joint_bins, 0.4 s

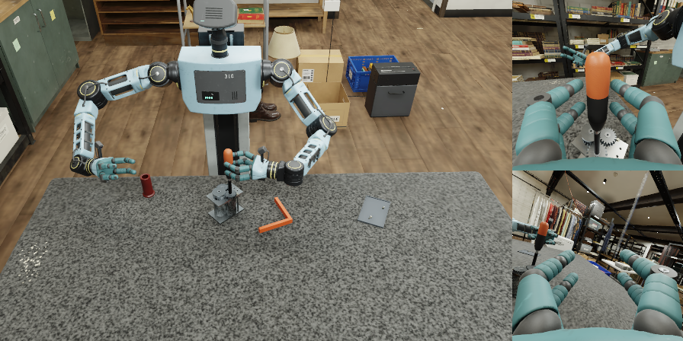R joints 30 79 -56 88 25 66 119, 503 -310 262, 47 83 30, 75 -56 36, 59, tips 19 -38 131, 19 37 131, -19 37 131, -19 -37 130. L joints 42 38 -45 84 142 -75 6, 462 44 246, -25 -97 0, -97 25 0, 35, tips 19 24 131, 19 -27 131, -19 -26 131, -19 26 131. Torso joints 660. Base. Camera 1596 121 1146, -77 1 -63, 1 100 0

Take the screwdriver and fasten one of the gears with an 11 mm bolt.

128 128 128 128 128 128 128 136 128 128 128 128 128 128 128 128 128 128 128 128 128 128 128 128 128 128 128 59 128 127 127 128 128 129 128 127 128 128 123 128 128 128 128 128
